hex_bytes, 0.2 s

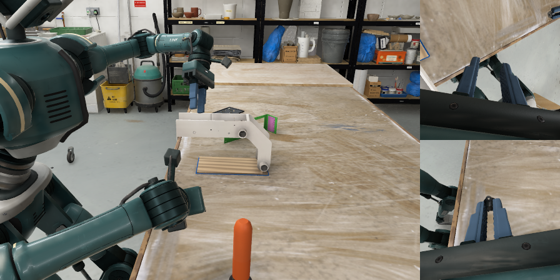R -63 416 630, 3 56 83, 98 -19 9, 11. L -36 314 987, -4 81 -59, -50 -53 -69, 30. Base. Camera 560, 0 39 92, 100 0 0

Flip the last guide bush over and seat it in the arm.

9D387E95773AB0A7E5FFF8738FE8BE688884548B90800800800
